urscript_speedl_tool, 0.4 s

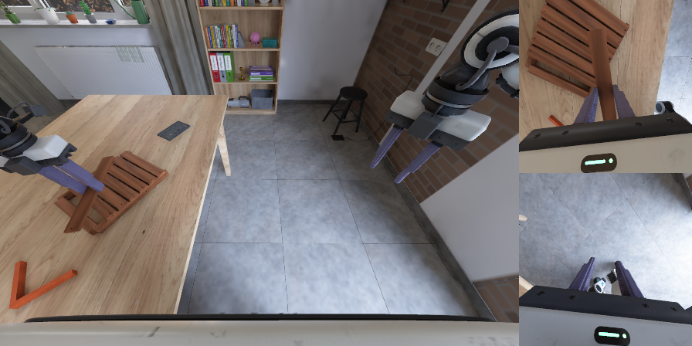R 313 319 279, 0 100 0, 65 0 -76, 50. L -484 406 286, 10 99 6, 98 -10 15, 35. Base. Head 0 50. Camera 576, 0 77 64, 100 0 0

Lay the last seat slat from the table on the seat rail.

speedl(in_tool([0.000, 0.000, 0.000, 0.00, 0.00, 0.00]), a=5) # right
rq_move(155) # right
speedl(in_tool([0.042, -0.199, 0.078, -0.05, 0.10, -1.16]), a=5) # left
rq_move(205) # left
set_base([0.000, 0.000, 0.000])
set_head([0.00, 0.00])
